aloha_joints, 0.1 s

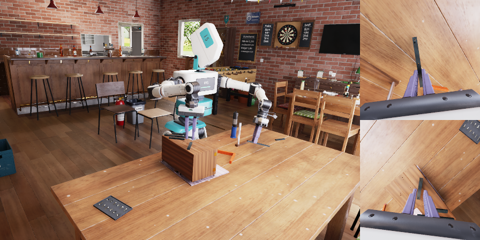R joints 91 61 -76 68 -95 104 59, 509 -487 991, 0 1 -100, -79 -61 0, 23. L joints 84 25 -96 71 -80 69 -82, 552 80 844, -1 -28 -96, 82 -55 15, 13. Torso joints 350. Base. Camera 1383 -1339 1457, -71 64 -30, 66 75 4
[1.469, 0.436, -1.672, 1.243, -1.397, 1.208, -1.423, 0.10, 1.583, 1.063, -1.326, 1.188, -1.652, 1.815, 1.033, 0.18, 0.350, 0.000, 0.000, 0.000]

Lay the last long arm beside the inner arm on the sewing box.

[1.424, 0.513, -1.589, 1.260, -1.283, 1.159, -1.324, 0.05, 1.584, 1.060, -1.325, 1.190, -1.652, 1.818, 1.029, 0.18, 0.350, 0.000, 0.000, 0.000]
